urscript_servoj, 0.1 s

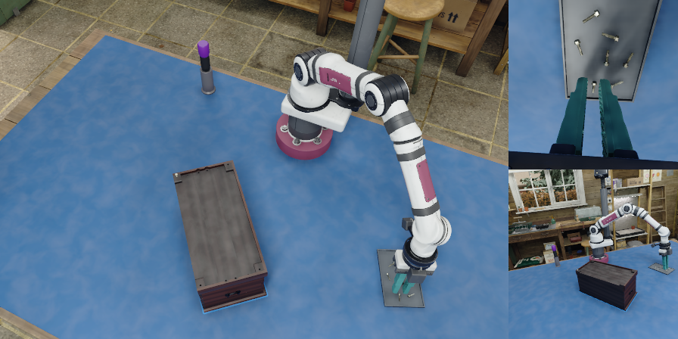R joints -49 56 76 -18 48 20, 357 384 31, 13 5 -99, -36 93 0, 13. Camera 835 221 1068, -51 -24 -82, -42 91 0
servoj([-0.8562, 0.9688, 1.3318, -0.3197, 0.8294, 0.3444])
rq_move(213)

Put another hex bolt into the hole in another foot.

servoj([-0.8570, 0.9770, 1.3230, -0.3192, 0.8300, 0.3444])
